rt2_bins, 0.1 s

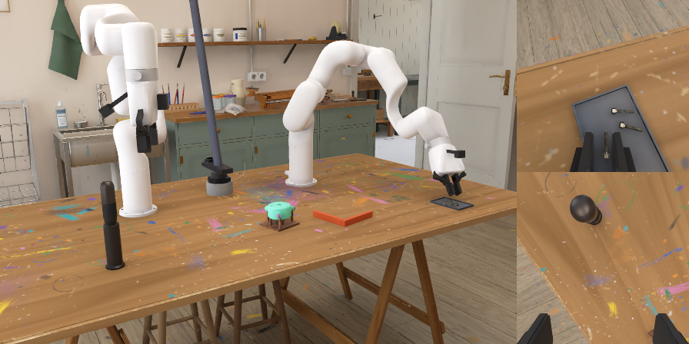R 489 -400 308, 0 0 -100, -89 46 0, 86. L 561 614 51, 58 -18 -79, -30 -95 0, 16. Camera 1656 -730 516, -85 46 -24, 48 88 -3

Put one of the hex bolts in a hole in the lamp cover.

0 128 128 128 128 128 128 9 128 127 124 128 128 128 208
